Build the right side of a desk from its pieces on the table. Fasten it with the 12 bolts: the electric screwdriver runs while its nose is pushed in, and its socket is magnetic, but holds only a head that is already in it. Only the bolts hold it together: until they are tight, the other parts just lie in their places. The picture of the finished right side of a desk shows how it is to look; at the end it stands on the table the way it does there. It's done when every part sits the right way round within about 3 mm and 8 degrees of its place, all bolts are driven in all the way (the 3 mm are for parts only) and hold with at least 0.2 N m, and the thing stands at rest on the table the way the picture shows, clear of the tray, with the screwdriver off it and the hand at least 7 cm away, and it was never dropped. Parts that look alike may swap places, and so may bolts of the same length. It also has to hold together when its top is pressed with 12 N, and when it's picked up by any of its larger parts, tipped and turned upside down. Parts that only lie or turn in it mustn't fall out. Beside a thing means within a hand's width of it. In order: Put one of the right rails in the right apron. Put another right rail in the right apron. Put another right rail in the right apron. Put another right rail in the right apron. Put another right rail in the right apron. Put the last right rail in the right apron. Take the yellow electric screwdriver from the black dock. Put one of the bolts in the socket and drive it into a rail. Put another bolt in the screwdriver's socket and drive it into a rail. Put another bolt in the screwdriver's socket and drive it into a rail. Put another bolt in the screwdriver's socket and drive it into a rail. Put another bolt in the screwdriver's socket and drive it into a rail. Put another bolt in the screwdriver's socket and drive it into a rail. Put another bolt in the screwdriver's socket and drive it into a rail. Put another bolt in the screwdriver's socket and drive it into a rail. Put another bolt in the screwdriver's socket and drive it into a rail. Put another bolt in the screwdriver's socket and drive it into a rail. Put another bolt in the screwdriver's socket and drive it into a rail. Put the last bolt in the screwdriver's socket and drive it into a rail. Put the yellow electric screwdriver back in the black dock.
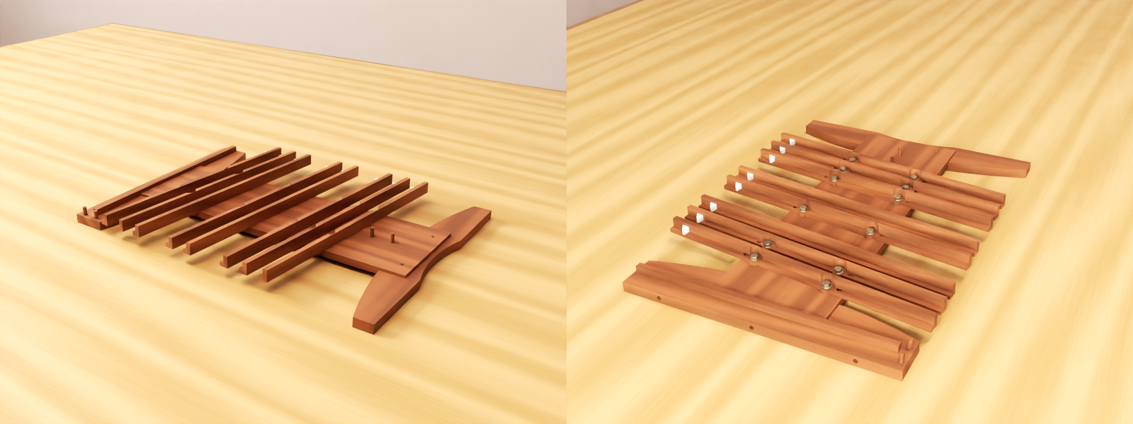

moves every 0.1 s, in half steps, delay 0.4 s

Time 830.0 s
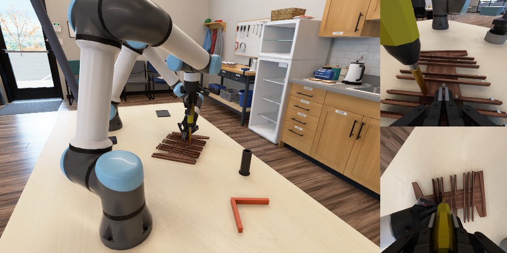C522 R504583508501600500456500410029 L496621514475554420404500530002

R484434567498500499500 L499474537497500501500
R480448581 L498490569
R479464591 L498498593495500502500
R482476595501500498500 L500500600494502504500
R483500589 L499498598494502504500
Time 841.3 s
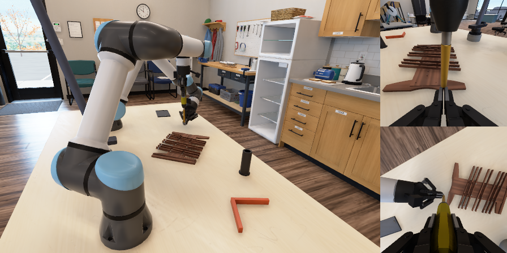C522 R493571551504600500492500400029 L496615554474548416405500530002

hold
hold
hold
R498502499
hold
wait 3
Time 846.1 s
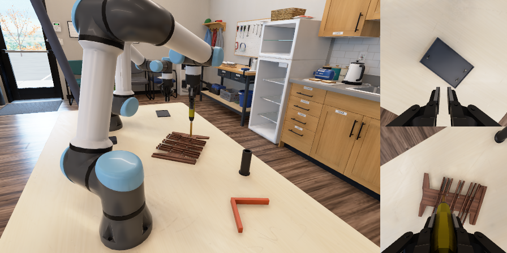C522 R506577513500600500492500400029 L458604645499600497420501560014

hold
hold
hold
hold
hold
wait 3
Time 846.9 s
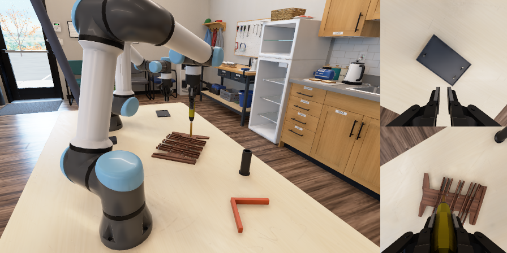C522 R506577513500600500492500400029 L458604646500600500420500560014

hold
hold
hold
hold
hold
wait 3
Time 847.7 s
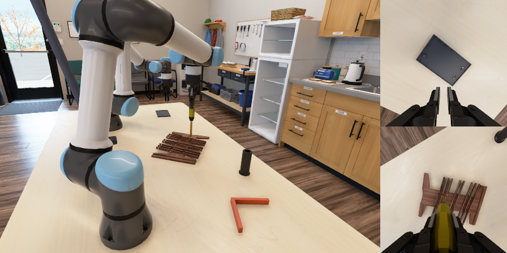C522 R506577513500600500492500400029 L458604646500600500420500560014

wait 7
R500502500
R500508500
R500512500
R502510501
R502508501
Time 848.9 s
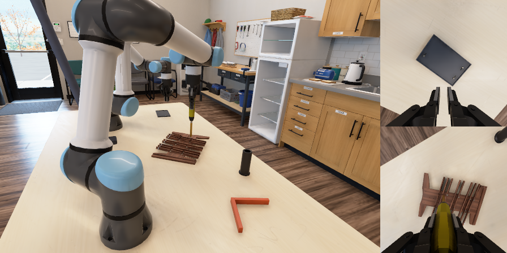C522 R506577513500600500492500400029 L458604646500600500420500560014

R500506500
R500506500
R500504500
R500504500
R500506500
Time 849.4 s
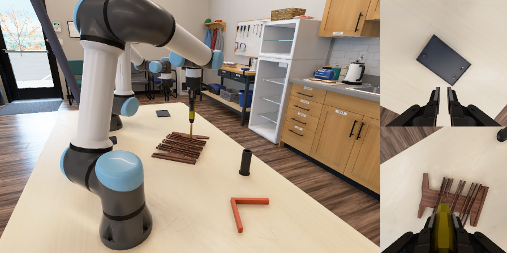C522 R506580513500600500492500400029 L458604646500600500420500560014

R500510500
R502510501
R502508501
R500506500
R500508500
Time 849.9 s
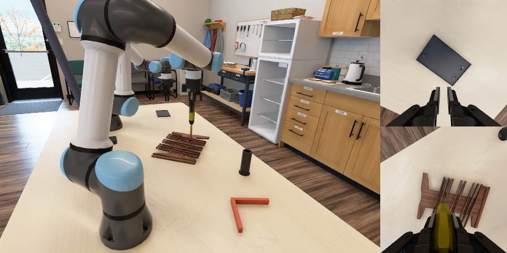C522 R506582513500600500492500400029 L458604646500600500420500560014

R500508500
R500508500
R500508500
R500508500
hold
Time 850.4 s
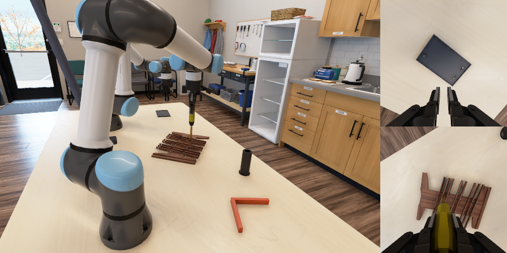C522 R506583513500600500492500400029 L458604646500600500420500560014

hold
hold
hold
R500508500501500498500
R500510500
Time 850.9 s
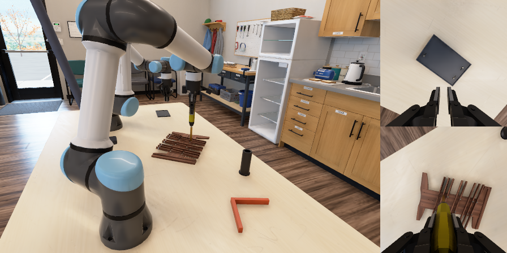C522 R506584513500600500492499400029 L458604646500600500420500560014

hold
hold
hold
R502508501
R502510501
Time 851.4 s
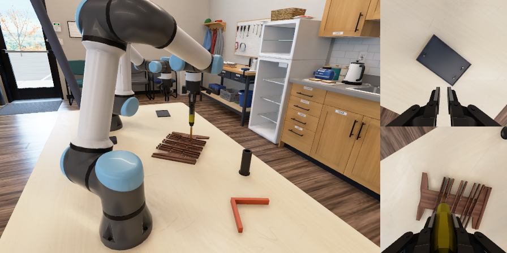C522 R506584513500600500492499400029 L458604646500600500420500560014

hold
hold
hold
R500510500
hold
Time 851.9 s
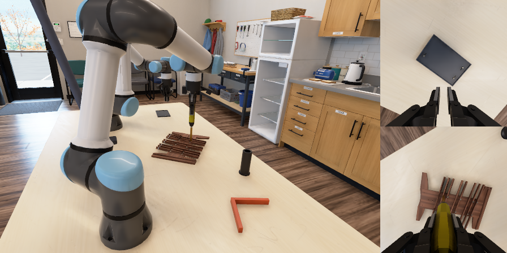C522 R506584513500600499492499400029 L458604646500600500420500560014

hold
hold
hold
R502510501
hold
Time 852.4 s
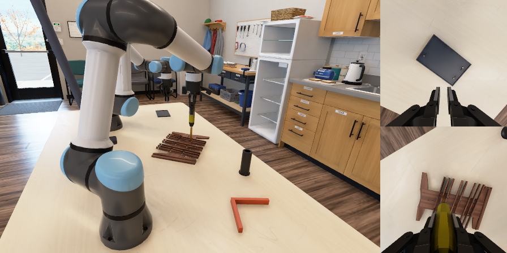C522 R506585513500600499492499400029 L458604646500600500420500560014

hold
R500510500
hold
hold
hold
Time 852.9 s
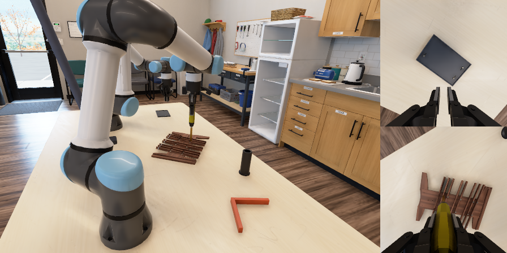C522 R506585513500600499492499400029 L458604646500600500420500560014

R500512500
hold
hold
hold
R502510501
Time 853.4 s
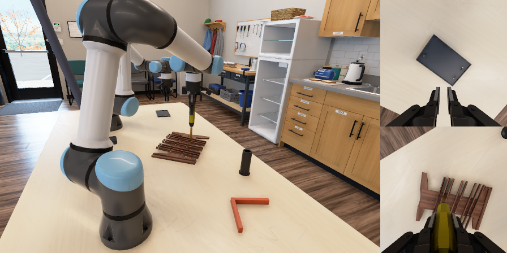C522 R506585513500600499492499400029 L458604646500600500420500560014

hold
hold
hold
hold
hold
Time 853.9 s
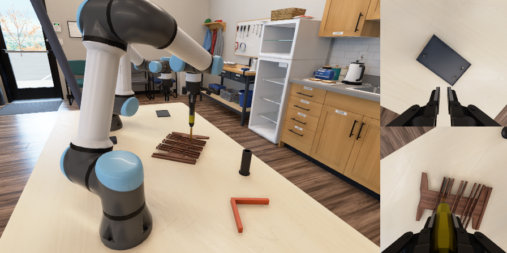C522 R506585513500600499492499400029 L458604646500600500420500560014

hold
hold
hold
hold
hold
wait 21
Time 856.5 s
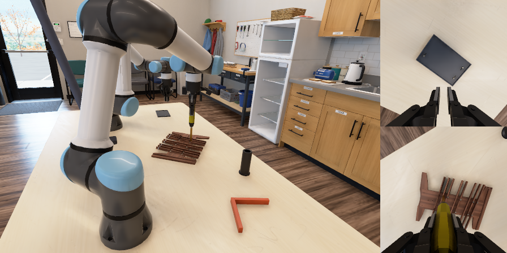C522 R506585513500600499492499400029 L458604646500600500420500560014

hold
hold
hold
hold
hold
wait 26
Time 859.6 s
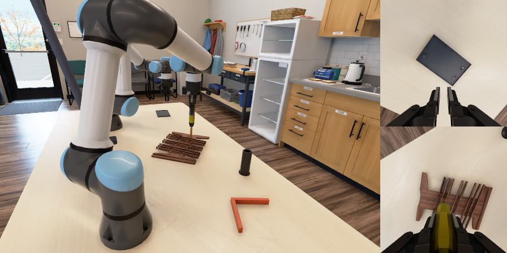C522 R506585513500600499492499400029 L458604646500600500420500560014

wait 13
L497500501500504500500
L488504503502514495500
L475512507505528489495
R500510500 L462520507507542484500
L452524510511552479500
L449524511517556477500
L455526509518554479500
L468530508514542484500
L484536506508526491500
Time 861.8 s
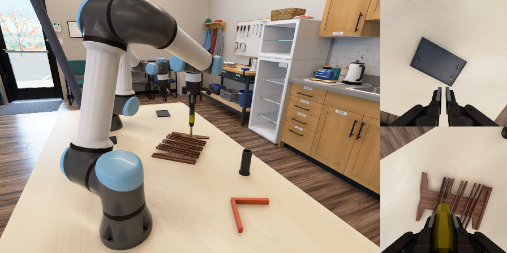C522 R506585513500600499492499400029 L453607647508600502434504575008

L498544505505512498500
R503510499 L507542505
L507532503500500500500
L505520502
R500510500
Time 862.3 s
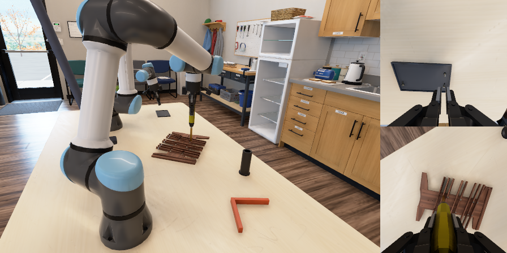C522 R506585513500600499492499400029 L443615650526596507471501596008

hold
hold
hold
L500500500
hold
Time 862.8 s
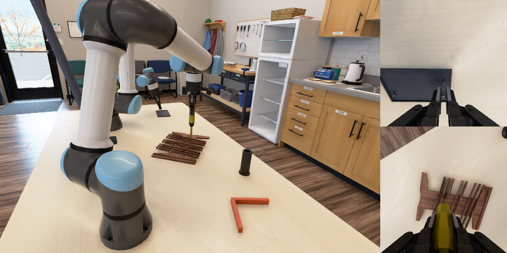C522 R506585513499600500492500400029 L444622651526596507473500596008

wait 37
L500502500500498500500
L502506501500492500500
L502510501500488500500
L504512502500490500500
L504512500
L503508499
L501504498
L501504498
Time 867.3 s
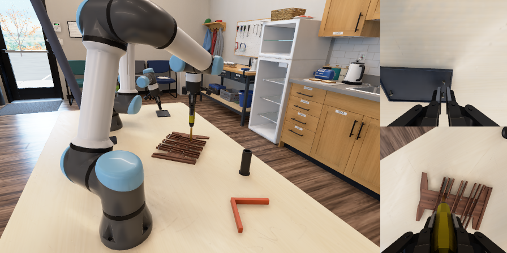C522 R506585513500600500492499400029 L444623651526596509468500595008

L501504498
L501504498
hold
hold
L500502500
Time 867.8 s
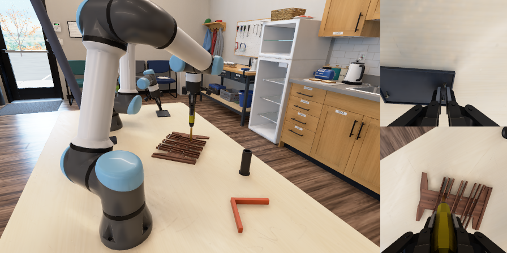C522 R506585513500600500492499400029 L445625650526596509466500594008

hold
hold
hold
hold
hold
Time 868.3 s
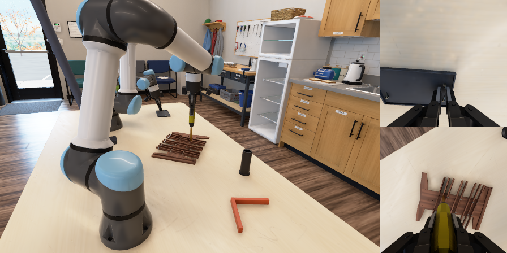C522 R506585513500600500492499400029 L445626650526596509466500594008

hold
hold
hold
L500500500500500500492
hold
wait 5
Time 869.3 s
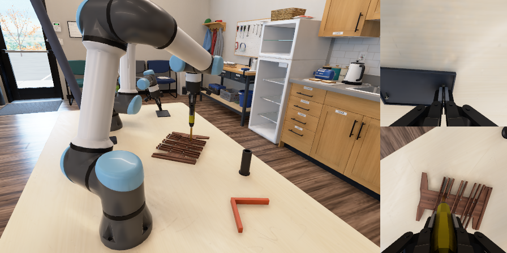C522 R506585513500600500492499400029 L445626650526596509466500594002

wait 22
L496488498
L493468497
L493446495
L499432488
L511446461489494504500
L527474429477486507500
L536494409471484511500
L537500401470484513500
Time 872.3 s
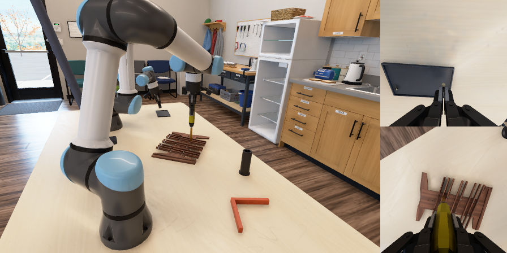C522 R506585513500600500492499400029 L444617649526596509466500594002

L537502401471484511500
L536504398470482513500
L535504400472482514500
L538502399474484515500
L539502397473484517500
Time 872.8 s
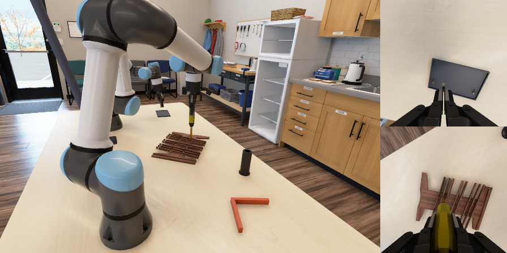C522 R506585513500600499492499400029 L452612628518598492453515587002

L537504396473484517500
L535502395473484517500
L535500395473484517500
L535500395474484519500
L535502402474484519500
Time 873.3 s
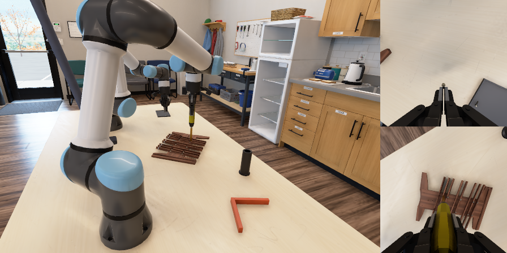C522 R506585513500600499492499400029 L462613600507596471437526573002

L535502402476484520500
L538504399475484522500
L537504401477486523500
L536504402477486523500
L536502402477486523500
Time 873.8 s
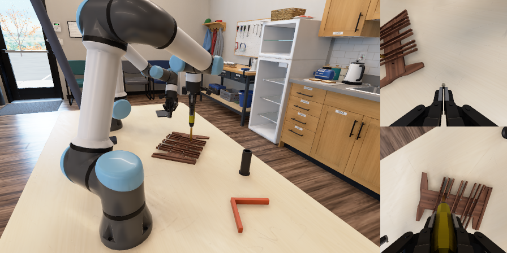C522 R506585513500600499492499400029 L471613572496587451422528556002

L536504398476486524500
L535504400478488525500
L535502400480488526500
L535502406480490526500
L532504413483490523500
